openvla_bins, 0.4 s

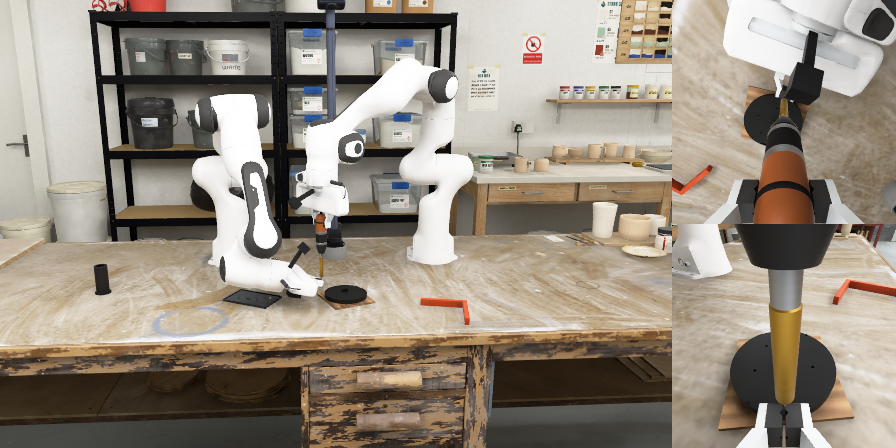R -54 168 1637, 91 17 38, 35 22 -91, 2. L -40 -6 1600, 0 97 23, -63 -18 76, 32. Camera 618, 0 -97 -24

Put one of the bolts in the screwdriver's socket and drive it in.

128 128 128 128 128 128 1 128 129 129 127 15 101 0
